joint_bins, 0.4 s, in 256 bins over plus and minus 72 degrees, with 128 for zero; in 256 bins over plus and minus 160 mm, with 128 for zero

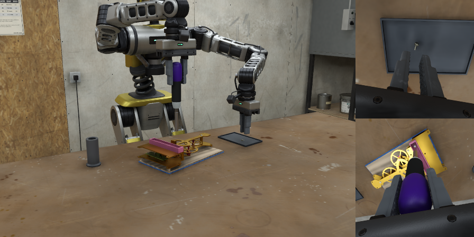R joints 109 19 -108 46 -70 93 25, 596 -195 280, 2 0 -100, 0 -100 0, 35. L joints 73 33 -87 84 -104 82 -42, 493 160 46, 0 0 -100, -100 5 0, 15. Torso joints 382. Base. Camera 1557 -724 450, -85 47 -25, 49 87 -1

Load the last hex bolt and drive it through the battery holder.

128 128 128 128 128 128 128 0 127 128 128 128 128 127 128 28 128 128 128 128
